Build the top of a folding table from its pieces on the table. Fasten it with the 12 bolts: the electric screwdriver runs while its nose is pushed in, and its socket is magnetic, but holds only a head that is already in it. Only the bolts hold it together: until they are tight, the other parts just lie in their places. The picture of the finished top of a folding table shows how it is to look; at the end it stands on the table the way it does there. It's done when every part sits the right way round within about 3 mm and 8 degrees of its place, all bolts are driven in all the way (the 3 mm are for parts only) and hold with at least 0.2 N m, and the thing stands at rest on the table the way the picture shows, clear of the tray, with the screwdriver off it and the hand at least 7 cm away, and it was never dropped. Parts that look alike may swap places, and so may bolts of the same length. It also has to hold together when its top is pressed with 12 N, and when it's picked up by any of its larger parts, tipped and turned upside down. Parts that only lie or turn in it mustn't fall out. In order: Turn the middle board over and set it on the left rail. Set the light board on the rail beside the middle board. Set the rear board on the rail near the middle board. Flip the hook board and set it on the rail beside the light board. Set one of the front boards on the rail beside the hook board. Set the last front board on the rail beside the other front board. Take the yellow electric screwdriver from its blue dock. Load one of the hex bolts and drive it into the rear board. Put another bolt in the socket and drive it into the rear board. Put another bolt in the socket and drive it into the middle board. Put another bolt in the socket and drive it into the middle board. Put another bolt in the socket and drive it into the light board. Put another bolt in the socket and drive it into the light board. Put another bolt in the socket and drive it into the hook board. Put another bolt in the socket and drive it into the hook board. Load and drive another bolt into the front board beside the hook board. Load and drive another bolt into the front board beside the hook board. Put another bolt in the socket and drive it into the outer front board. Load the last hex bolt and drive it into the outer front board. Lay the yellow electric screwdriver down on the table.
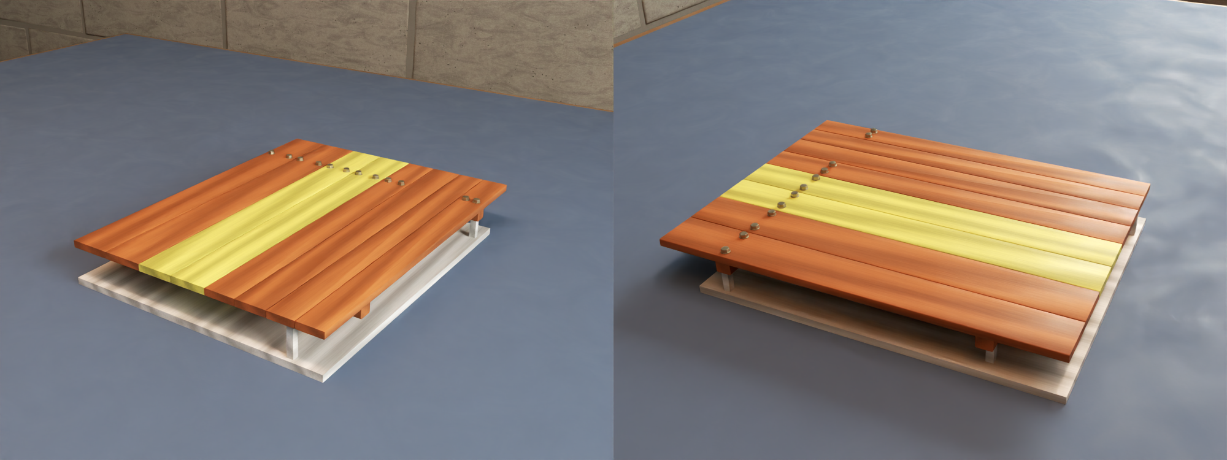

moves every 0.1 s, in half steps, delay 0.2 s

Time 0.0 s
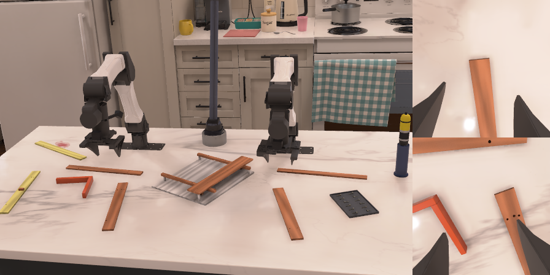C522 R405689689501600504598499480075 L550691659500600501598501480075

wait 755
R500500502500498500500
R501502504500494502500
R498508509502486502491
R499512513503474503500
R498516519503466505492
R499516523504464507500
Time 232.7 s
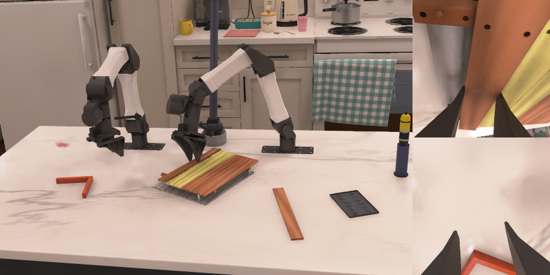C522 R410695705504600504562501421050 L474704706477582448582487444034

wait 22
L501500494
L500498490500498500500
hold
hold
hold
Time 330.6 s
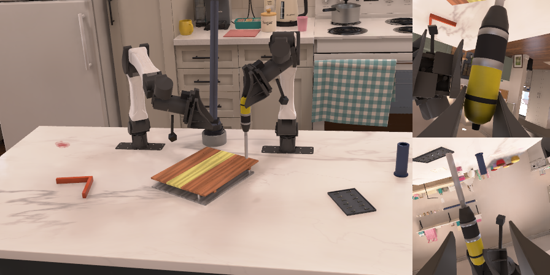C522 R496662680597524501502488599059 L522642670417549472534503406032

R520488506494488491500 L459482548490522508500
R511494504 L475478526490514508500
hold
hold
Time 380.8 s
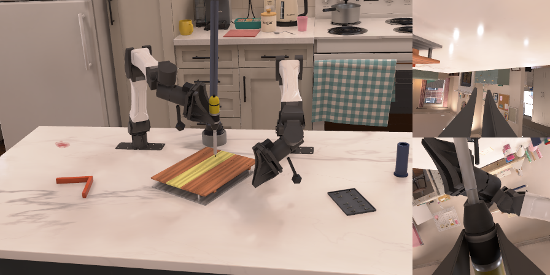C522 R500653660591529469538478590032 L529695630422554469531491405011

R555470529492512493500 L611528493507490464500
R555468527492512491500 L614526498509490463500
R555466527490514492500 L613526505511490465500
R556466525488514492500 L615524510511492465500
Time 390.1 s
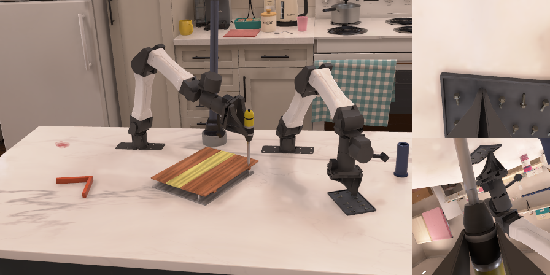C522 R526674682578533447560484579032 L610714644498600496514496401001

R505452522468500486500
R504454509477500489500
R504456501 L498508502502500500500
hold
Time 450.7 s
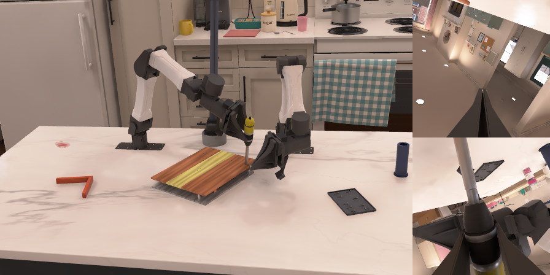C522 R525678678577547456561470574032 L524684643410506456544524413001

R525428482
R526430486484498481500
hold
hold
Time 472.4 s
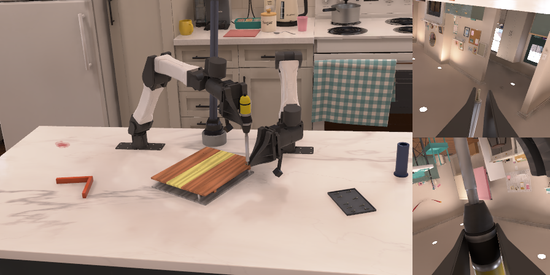C522 R521650641552520417585498553032 L524681646418504443557503418013

R499412496 L531502465522484508503
R497412497 L530500449527478511500
R498412498483502485500 L531500442529476510497
R499420506485500487500 L533504442531474510500
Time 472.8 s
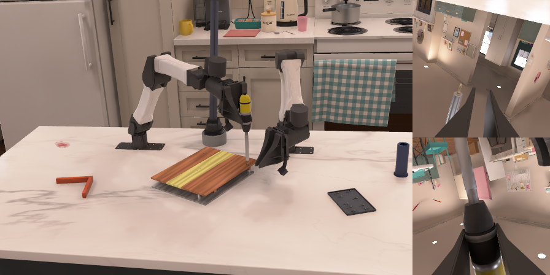C522 R521649641552520417585498553032 L531681643422508438563514423016

R498422511485498489500 L533506444531476510500
R500428520485496489500 L534508450531474510500
R504430528487494488500 L535508452531474510500
R507432533488492490500 L536506456531474510500
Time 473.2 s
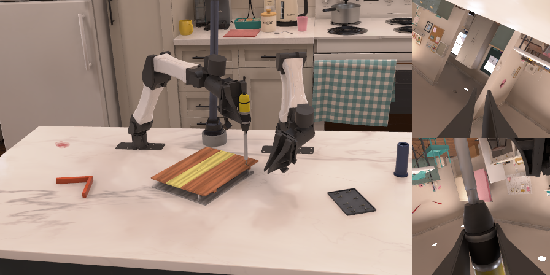C522 R521649642552522418585498553032 L536682633431515429572530437011

R509432535488492490500 L536506456529474510500
R509434535487492488500 L536508460529474510500
R507436535487492488500 L537510462529474510500
R507438535487492488500 L539510463529472510500
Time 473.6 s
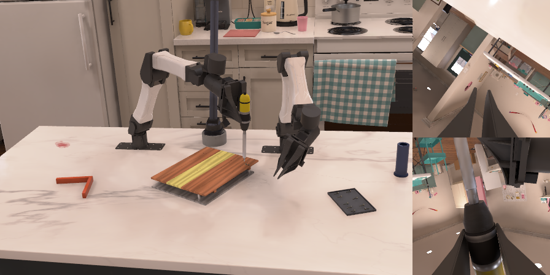C522 R521650648555526421582499557032 L543682624443525422578546458011

R507438533487492488500 L540512467529472510500
R507440533487492488500 L540514469529472510500
R507442533488492490500 L541518471529472510500
R511442530488492490500 L543520472527472511500
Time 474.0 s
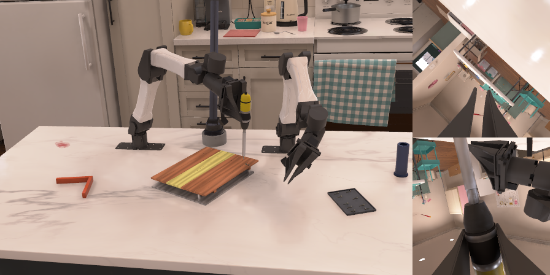C522 R522652656559530425579499561032 L551684616457538418580558485011

R512442528487492488500 L544522476527472511500
R513444530487492488500 L544520478529470510500
R511446530487492488500 L543518481528470508500
R513446530487492488500 L543520483526470509500
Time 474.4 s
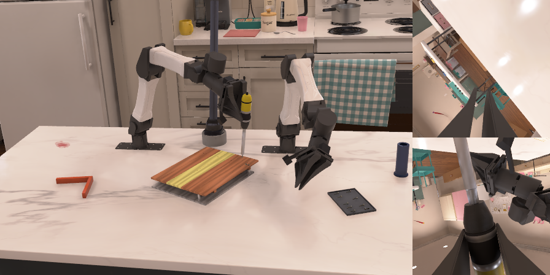C522 R522655662561534428576499565032 L558687612468549419577564507011

R511448530489492488500 L544524487526470509500
R508448529489490488500 L545526490528472508500
R506450529489490488500 L543524493528472508500
R508452527489492488500 L542522495526470507500
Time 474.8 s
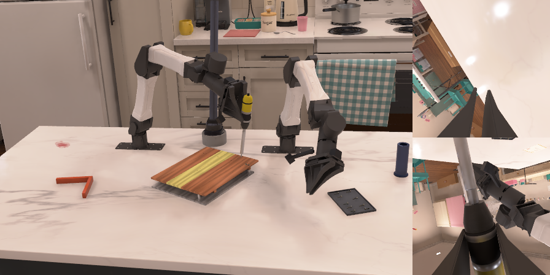C522 R523658670564537433572499569032 L567692608482563425567564537011

R510454527490492490500 L540522498526470507500
R510454527490492490500 L541524500528470506500
R508456529489492488500 L541528501528470506500
R506456529489492488500 L540530506528468506500
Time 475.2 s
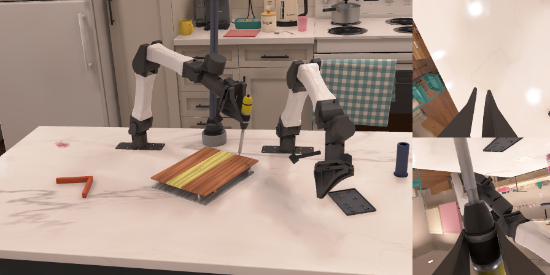C522 R523661676567541438568499573032 L575695607492575434555558560011

R506456527490492490500 L539530508526468507500
R507454523491492488500 L539526510526470505500
R505454523491492488500 L540524514526470505500
R503458524492494490500 L541524518527468502500
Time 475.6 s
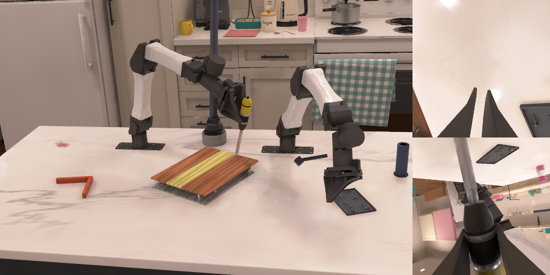C522 R522664683568544442565499576032 L582700608500584446540550577011

R503460526492494490500 L539528522527468502500
R505462525491492488500 L538528525527470502500
R505462522491492488500 L536526527527470502500
R508462510 L534524527527468500500
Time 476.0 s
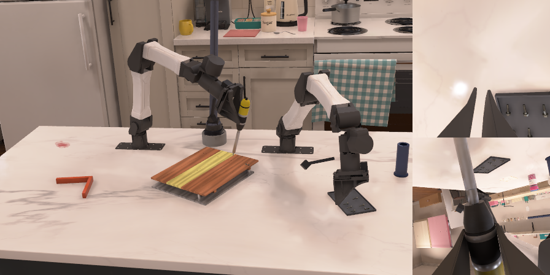C522 R520667690570548447562498579032 L590705612508593464519534592011

R513460503 L533524528527468500500
R514460499 L531524532527470500500
R516460497486496484500 L532522534526472499500
R517458492 L525518531522476497500
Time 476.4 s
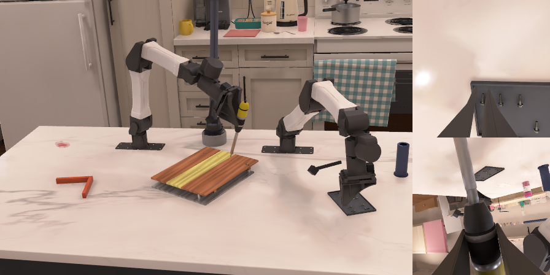C522 R519670694570550449560497580032 L597709617513598483499518598011

R519452492 L514512519514484499500
R518446490 L506508511508492500500
hold
hold
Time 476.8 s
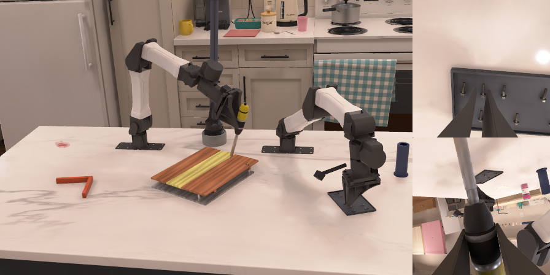C522 R519673694571550450559498581032 L600712622516599496486506599011

L505504503
hold
hold
hold
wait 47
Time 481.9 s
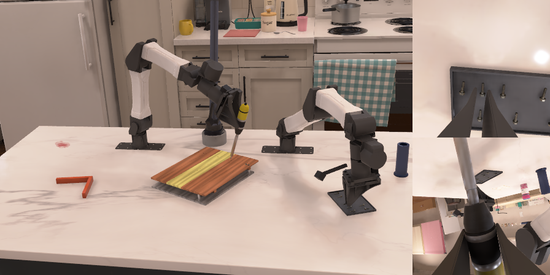C522 R519673694571550450559498581032 L601712622515599497485506599011

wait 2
L503506503502498500500
R517452486488500484500 L503508503502492500500
R517460482 L505514503500484500500
R519462484488500484500 L504518501498478500500
R517464486 L504514499496478501500
R515464485491500486500 L505504497496484499500
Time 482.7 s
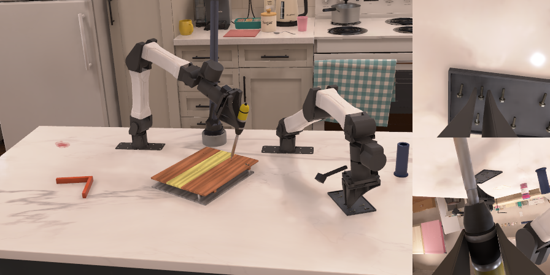C522 R519673694571550450559497581032 L600713622515599498481505598011

R511468483 L503502497
R514466491491500488500
R518468498492500490500
R512466498
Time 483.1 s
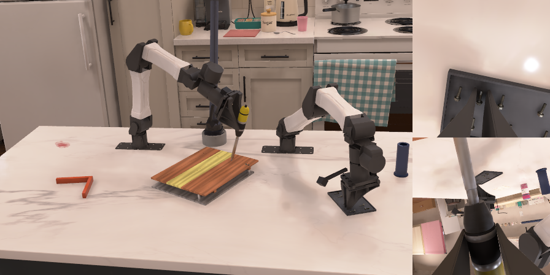C522 R519674693571550450559497581032 L600715622515599498471506595011

R509462496
R507462492
R504464489491500488500
R504464491
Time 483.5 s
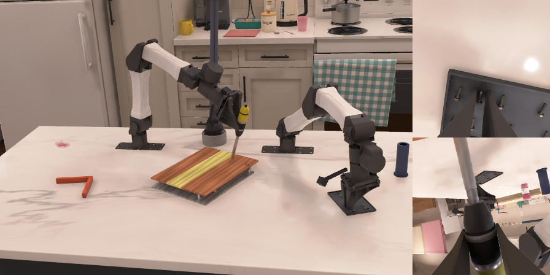C522 R519674694571550450559497581032 L600715622515599498471506595011

R505464495
hold
R509460492
hold
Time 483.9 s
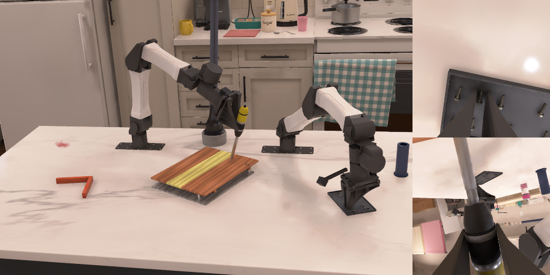C522 R519675694571549450559497581032 L600715622515599498471506595011

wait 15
R507456494489500486500 L505500497500498498489
R502454500483500479500
R495454507476500472500
R488454511473502467500
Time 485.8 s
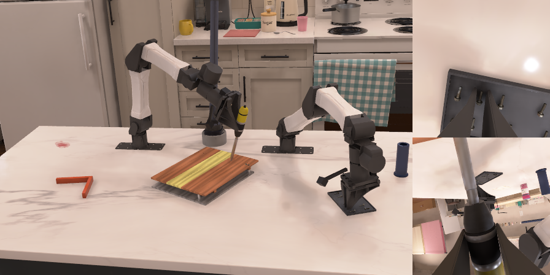C522 R518675694571549450559497581032 L600715622515599498471506595002

R484456514472500465500
R481458514472500465500
R484454514474500467500
R492456510480500476500
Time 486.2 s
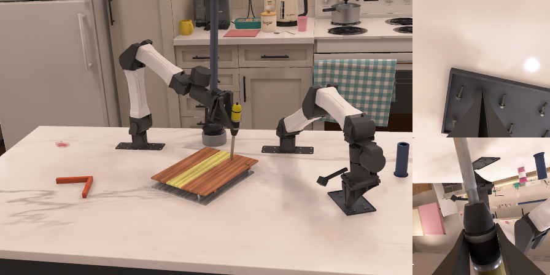C522 R515674697576536446559497581032 L601715622515599498470506595001

R498458502486500483500
R502460498489500486500
hold
hold
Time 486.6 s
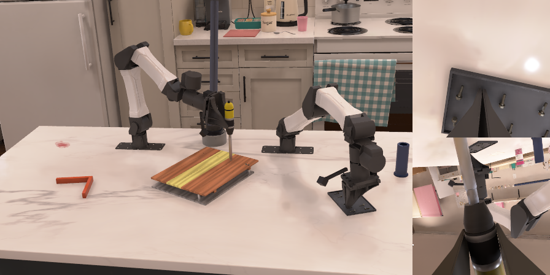C522 R511674700579522443559497581032 L601714622515599498470506595001

hold
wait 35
R505460497 L502496498500500500500
R503468497492500491500 L497490497500502500500
R496494501498500498500 L488482490494506501500
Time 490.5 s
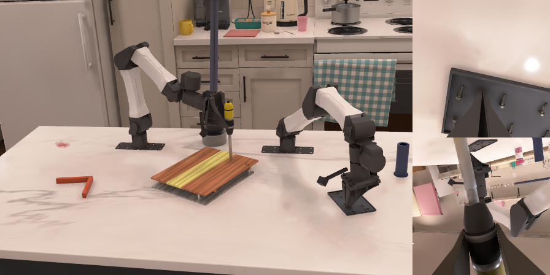C522 R511675700579522443559497581032 L600714622515599498471506595001

R489526506506498507500 L474480483491514504500
R483560518514498516500 L456482477487524507500
R473594528522500526500 L442480467481530508500
R458626535530500537500 L437478464475532509500
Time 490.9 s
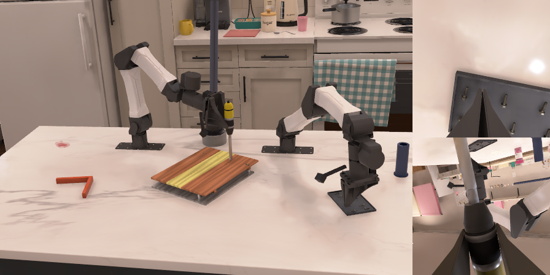C522 R511675700579522443558498581032 L597712619513599494476509597001

R446660544540500545500 L437478464475532509500
R434688557549500555500 L438480468475532507500
R422712568556500562500 L438482470475534507500
R419714570556500564500 L439484474477534507500
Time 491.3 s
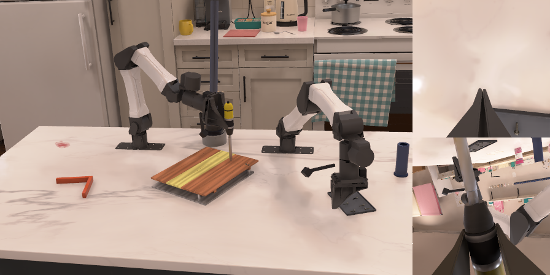C522 R511677700579523443559498581032 L585709613504597478496522597001

L439482474477534505500
R419712570 L436480479475534505500
R419712572 L435476485475532505500
R420712574 L436474487476532503500
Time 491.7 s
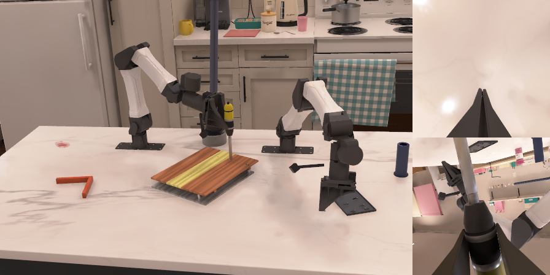C522 R511677700579524443559499581032 L574707608493593464517537591001

L438474489474532503500
R418712575 L439474492474534503500
L438476499474534503500
L440474498474532501500
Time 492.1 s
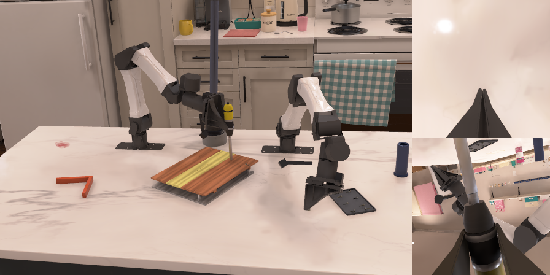C522 R511678700579523443559498581032 L561704606481586452534551579001

L441474502474532501500
L444472504474532501500
R418714575 L446472503474532501500
L446472505474532501500
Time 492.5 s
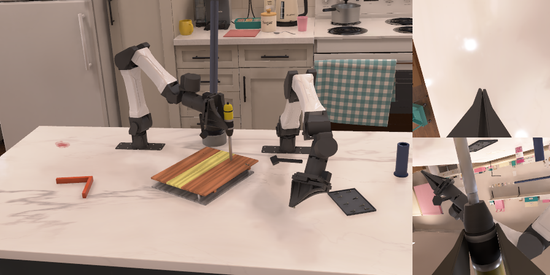C522 R511678700579523443559498581032 L551700606470578445547562563001

L446472507474532501500
L445474512472532502500
L448474513472532502500
L448474517471530500500
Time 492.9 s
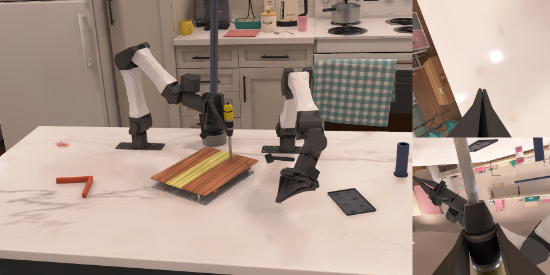C522 R510678700579523443559498581032 L540696607456567441558572538001

R420714574 L449472519471530500500
L447472521471530500500
L450472523472530502500
R420714576 L451474527470530502500
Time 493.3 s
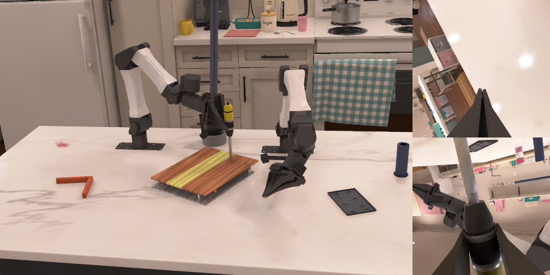C522 R510678700579523443559498581032 L530692610443556440563577512001

L453476528469530500500
R420714576 L453476530469530500500
R420716576 L456474532469528500500
L457472536469528500500
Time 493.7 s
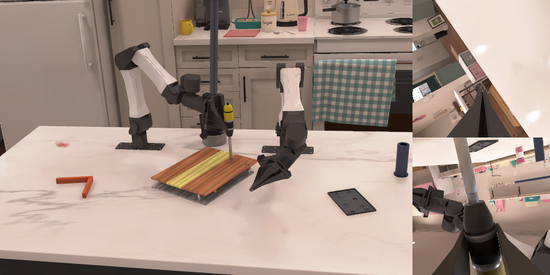C522 R510678700579523443559498581032 L520688615431545443562577484001

R420716576557498568500 L458472535469528500500
L461474537467528501500
L463478537470528502500
L461478539470526502500
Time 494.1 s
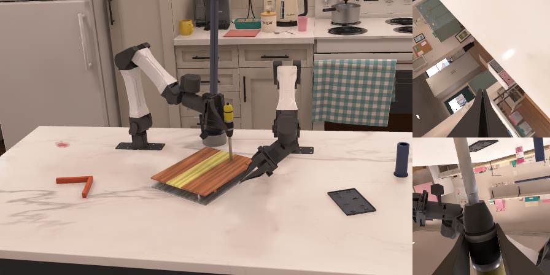C522 R511678700579523443559499581032 L512684622421534449557571458001

L462476541468526503500
R420716576 L462476545467526501500
L465476546467526501500
L467478548466526503500
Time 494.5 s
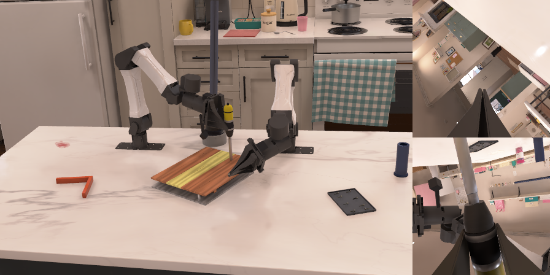C522 R511678700579523443559499581032 L505680629412523458547561436001

R418716577 L470482549466526503500
L474486549468526503500
R418718577 L476486550468526503500
L476482552466524505500
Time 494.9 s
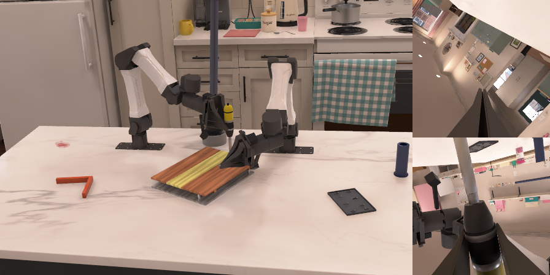C522 R511678700579523443559499581032 L499677637406515468535547419001

R420714574 L478480552468522505500
R430690564551498559500 L482484541474518503500
R445660550543498548500 L489488527482512502500
R460630541535498538500 L495494513490508502500
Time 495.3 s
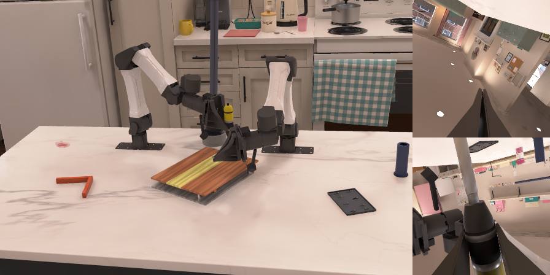C522 R510679700579523443559499581032 L494675647402507483519528406001

R474604530527498531500
R482572520519498521500 L497496507
R490540510511498512500
R499512506503498505500
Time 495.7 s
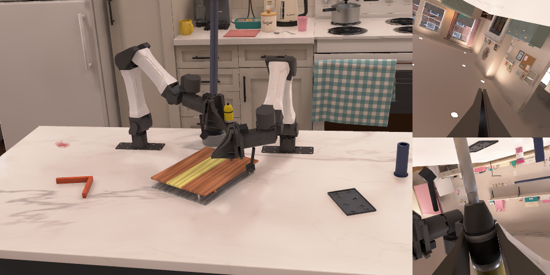C522 R511677700579521443559498581032 L493674649401506486515523404001

R504492499498500498500
R503488497497500497500
R503488497
hold
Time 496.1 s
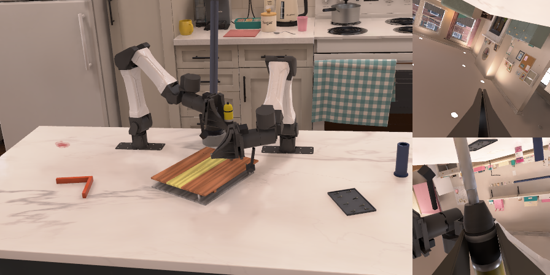C522 R511676700579520443559498581032 L493674649401506486515523404001

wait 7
R500508502501500504500
R494534509508500510500
R485564517516500519500
R475594526525498530500
R463626537533498538500
R450658545541500549500
R434686557549500557500
R421708570557500566500
R418712575559500565500
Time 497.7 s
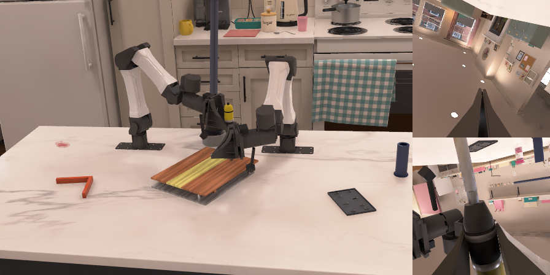C522 R511678701579523443559499581032 L493674649401506486515523404001

R418712575
R418710577559500565500
R418708575
R428690566553500558500
R441662558545500548500
R457634546537500539500
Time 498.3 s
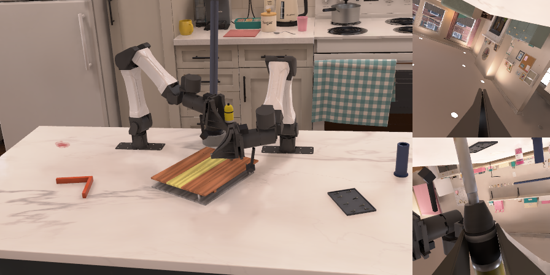C522 R511678700579523443558499581032 L493674649401506486515523404001

R471608535529500531500
R483578524521500522500
R491546514513498512500
R497518507505498505500
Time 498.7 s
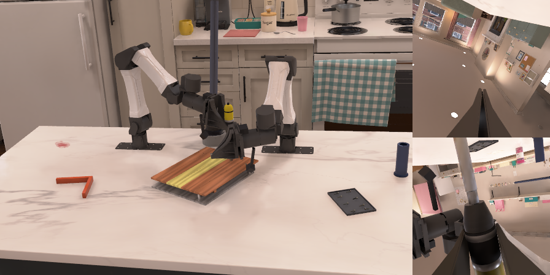C522 R511677701579521442559499581032 L493674649401506486515523404001

R504494499500498498500
R505488497499498496500
R508488500497498497500
hold
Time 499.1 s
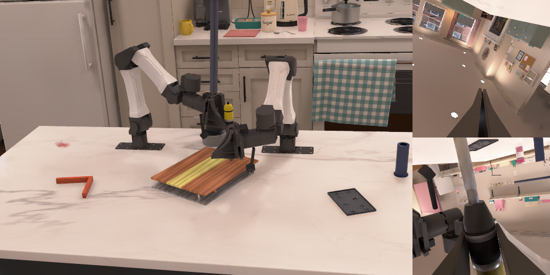C522 R511676700579520442559498580032 L493674649401506486515523404001

hold
R505488497
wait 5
R507488496498498498500
R510486492500500500500
R516484486505500505500
R522482479509500512500
